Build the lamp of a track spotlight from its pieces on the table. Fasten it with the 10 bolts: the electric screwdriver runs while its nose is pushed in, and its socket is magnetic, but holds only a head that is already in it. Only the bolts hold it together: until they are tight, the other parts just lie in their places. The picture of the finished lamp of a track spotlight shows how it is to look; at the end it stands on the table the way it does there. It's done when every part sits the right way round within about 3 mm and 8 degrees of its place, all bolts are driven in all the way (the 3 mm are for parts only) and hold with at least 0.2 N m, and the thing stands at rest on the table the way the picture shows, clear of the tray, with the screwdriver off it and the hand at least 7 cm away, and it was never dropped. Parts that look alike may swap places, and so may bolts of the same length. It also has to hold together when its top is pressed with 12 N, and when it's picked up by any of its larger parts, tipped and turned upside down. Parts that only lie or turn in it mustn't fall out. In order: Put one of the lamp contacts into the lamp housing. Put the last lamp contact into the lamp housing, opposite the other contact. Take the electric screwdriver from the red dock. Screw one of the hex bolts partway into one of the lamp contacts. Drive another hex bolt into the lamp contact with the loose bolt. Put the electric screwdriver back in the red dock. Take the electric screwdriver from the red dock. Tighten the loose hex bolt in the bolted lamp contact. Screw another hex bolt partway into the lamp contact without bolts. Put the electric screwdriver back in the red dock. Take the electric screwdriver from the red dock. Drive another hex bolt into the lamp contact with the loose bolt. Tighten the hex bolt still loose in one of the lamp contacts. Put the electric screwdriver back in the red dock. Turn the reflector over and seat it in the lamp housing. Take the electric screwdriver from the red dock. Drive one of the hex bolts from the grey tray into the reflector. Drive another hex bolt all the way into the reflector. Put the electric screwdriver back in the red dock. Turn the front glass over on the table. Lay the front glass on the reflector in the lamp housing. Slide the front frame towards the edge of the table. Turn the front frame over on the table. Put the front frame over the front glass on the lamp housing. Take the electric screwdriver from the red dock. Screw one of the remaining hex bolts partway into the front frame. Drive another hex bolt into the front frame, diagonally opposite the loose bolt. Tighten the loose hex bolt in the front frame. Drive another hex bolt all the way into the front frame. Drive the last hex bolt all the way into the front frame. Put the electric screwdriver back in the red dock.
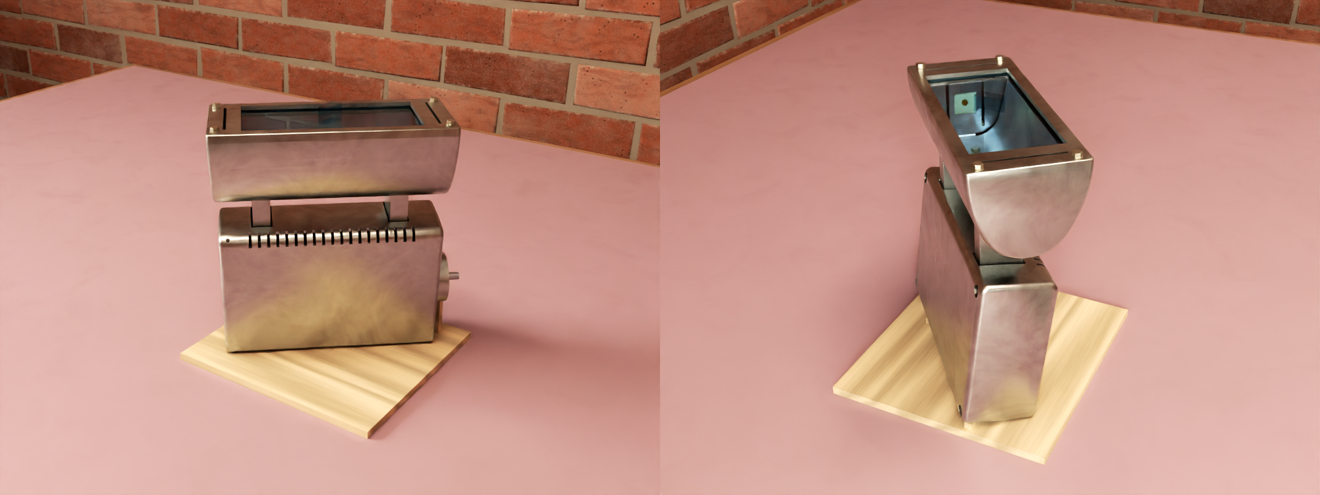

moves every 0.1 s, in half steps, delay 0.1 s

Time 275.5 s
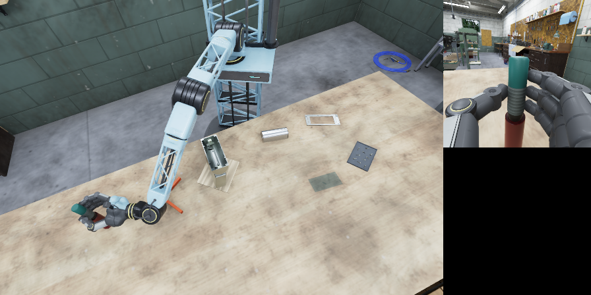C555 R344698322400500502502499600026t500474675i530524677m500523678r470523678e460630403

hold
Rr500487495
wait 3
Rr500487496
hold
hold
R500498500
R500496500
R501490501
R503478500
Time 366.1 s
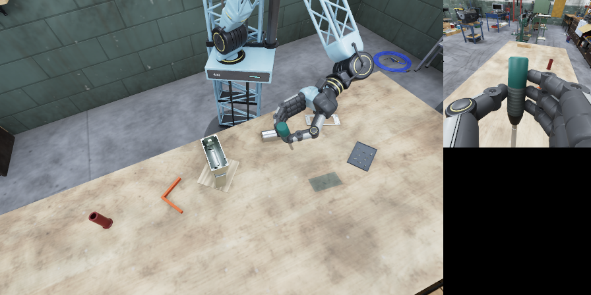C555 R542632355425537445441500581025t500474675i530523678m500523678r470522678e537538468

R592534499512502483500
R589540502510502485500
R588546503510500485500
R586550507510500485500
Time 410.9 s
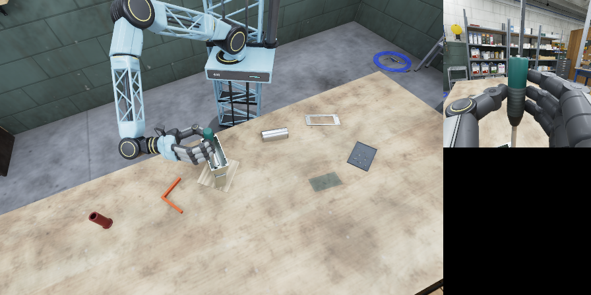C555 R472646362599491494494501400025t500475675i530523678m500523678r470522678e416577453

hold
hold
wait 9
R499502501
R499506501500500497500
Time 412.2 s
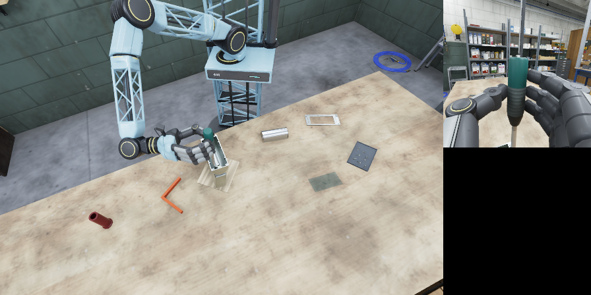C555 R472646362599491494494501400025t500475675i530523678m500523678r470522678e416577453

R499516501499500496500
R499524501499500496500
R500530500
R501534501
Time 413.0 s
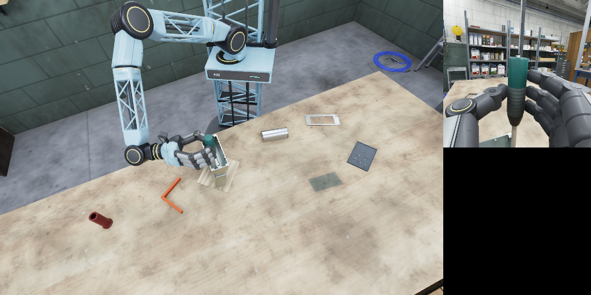C555 R472656362599489494494500400025t500475675i530523678m500523678r470522678e413585450

hold
hold
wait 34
R501500499
hold
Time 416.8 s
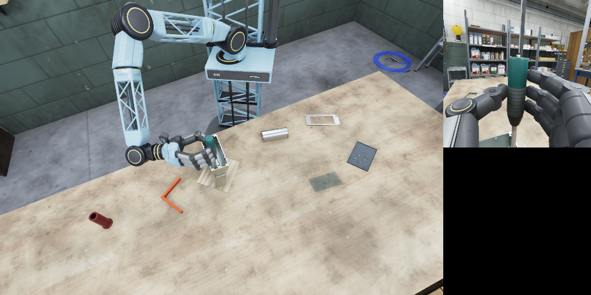C555 R472657363599489494494500400025t500475675i530523678m500523678r470522678e413585450

R501502499
hold
R501502499
hold
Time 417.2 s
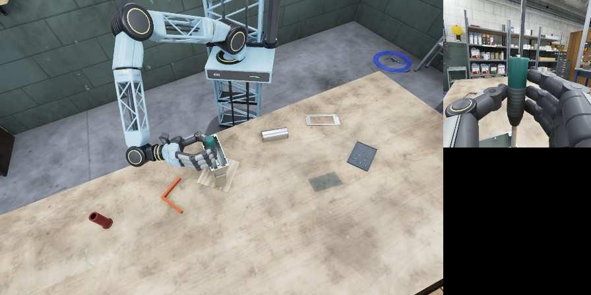C555 R473657362599489495495500400025t500475675i530523678m500523678r470522678e413585449

R501504501
R501506501
R500498500
hold
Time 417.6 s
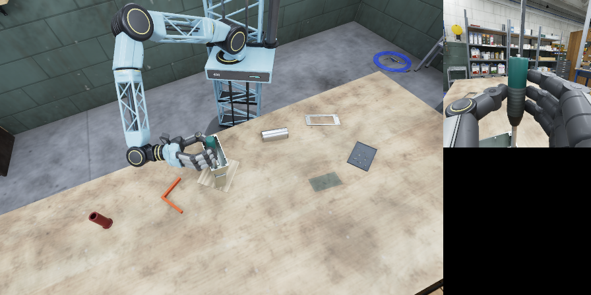C555 R473658362599489494494500400025t500475675i530523678m500523678r470522678e413585449

hold
hold
hold
hold
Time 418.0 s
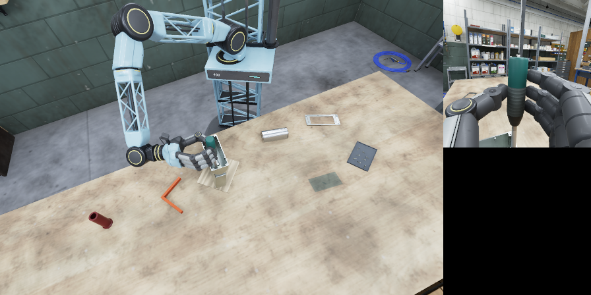C555 R473657362599489494494500400025t500475675i530523678m500523678r470522678e413585449

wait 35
R500496500
hold
R500496500
hold
hold
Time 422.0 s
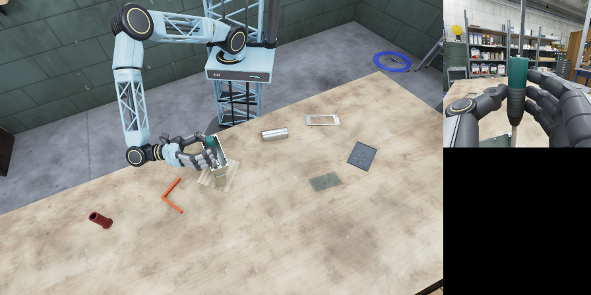C555 R473657362599489494494500400025t500475675i530523678m500523678r470522678e413585449

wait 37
R501500501
R501502501
hold
R500502500
R500502500
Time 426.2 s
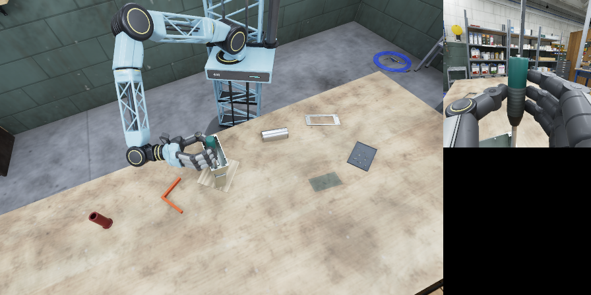C555 R473657362599489494494500400025t500475675i530523678m500523678r470522678e413585449

R500502500
R501502501
R501504501
R500506500
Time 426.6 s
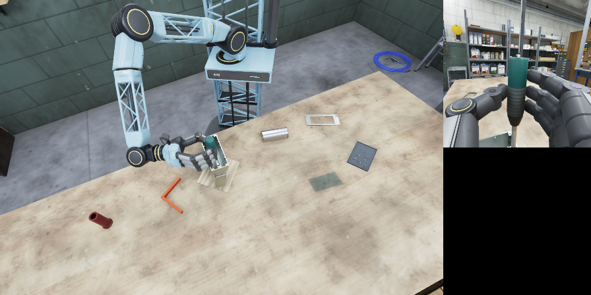C555 R473658362599489495495500400025t500475675i530523678m500523678r470522678e412586449

R500504500
R500502500
R500502500
hold
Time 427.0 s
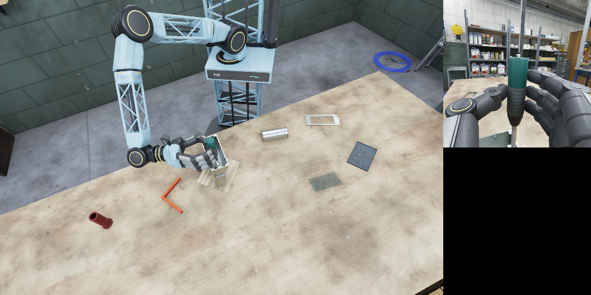C555 R473659362599489495495500400025t500475675i530523678m500523678r470522678e412587449

Ri500487496
hold
hold
hold
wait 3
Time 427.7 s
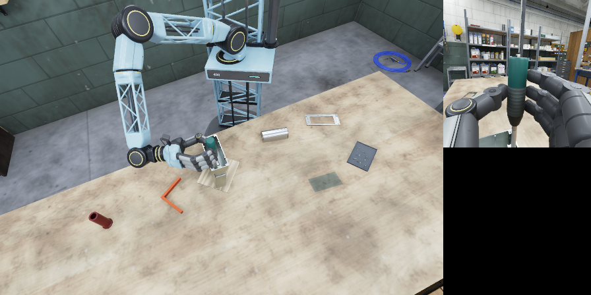C555 R473659362599489494494500400025t500475675i530523678m500523678r470522678e412587449

hold
hold
hold
hold
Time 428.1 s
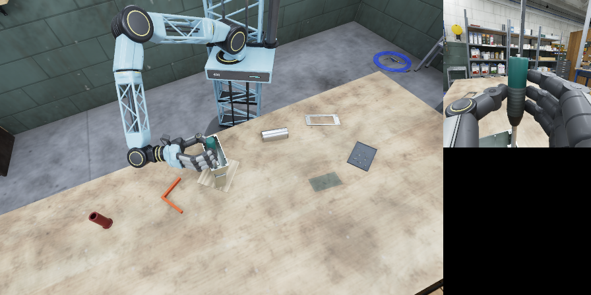C555 R473659362599489494494500400025t500475675i530523678m500523678r470522678e412587449

hold
hold
hold
hold
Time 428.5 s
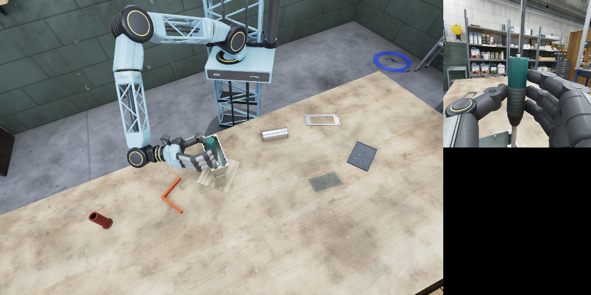C555 R473659362599489494494500400025t500475675i530523678m500523678r470522678e412587449

hold
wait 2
Rr500489497
hold
hold
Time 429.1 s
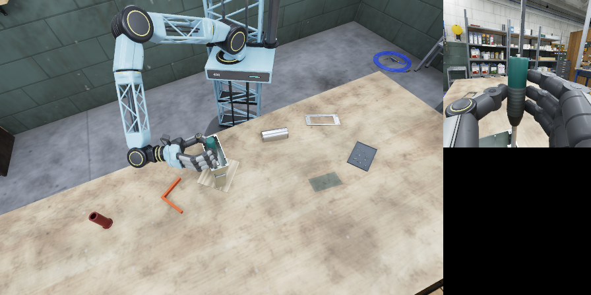C555 R473659362599489494494500400025t500475675i530523678m500523678r470522678e412587449

hold
hold
hold
hold
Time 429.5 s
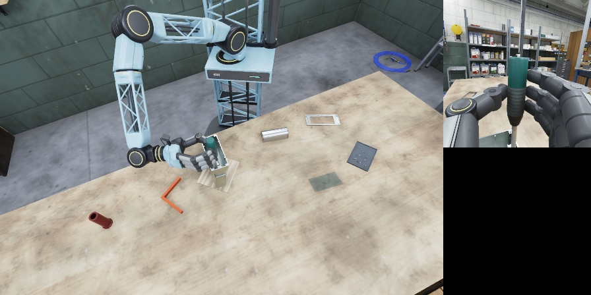C555 R473659362599489494494500400025t500475675i530523678m500523678r470522678e412586449

hold
hold
hold
hold
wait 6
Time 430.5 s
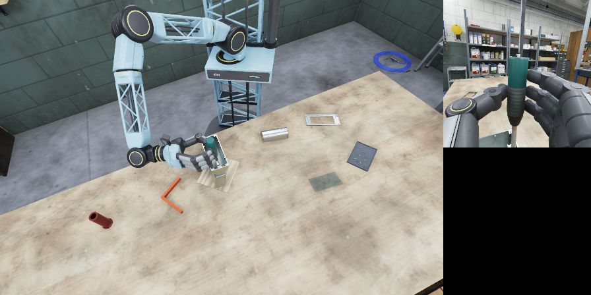C555 R473659362599489494494500400025t500475675i530523678m500523678r470522678e412586449

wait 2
R500504500
hold
R500504500
R501506501
hold
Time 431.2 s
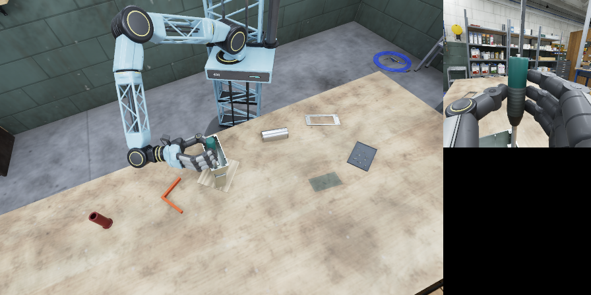C555 R473660362599489495494500400025t500475675i530523678m500523678r470522678e412587448

Rr500488496
hold
hold
hold
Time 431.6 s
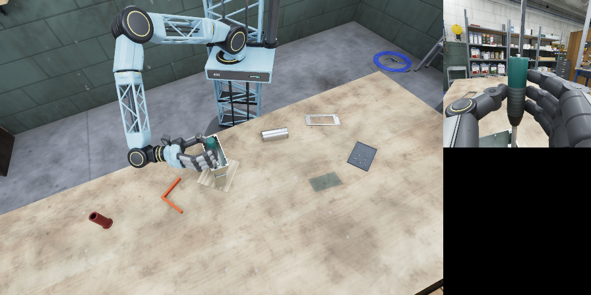C555 R473660362599489495495500400025t500475675i530523678m500523678r470522678e412587448

hold
hold
R499504499
hold
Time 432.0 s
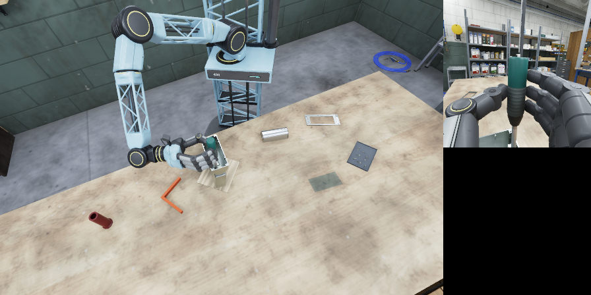C555 R473660362599489495495500400025t500475675i530523678m500523678r470522678e412587448

R500504500
hold
hold
hold
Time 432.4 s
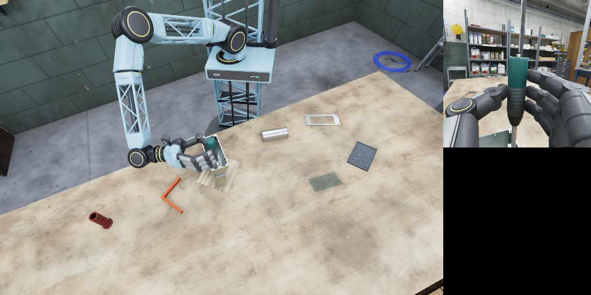C555 R473660362599489495495500400025t500475675i530523678m500523678r470522678e412587448

R500504500
hold
hold
hold
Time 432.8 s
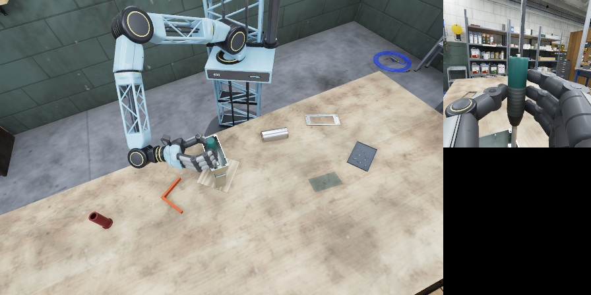C555 R473660362599489495495500400025t500475675i530523678m500523678r470522678e412587448

R500504500
hold
hold
hold
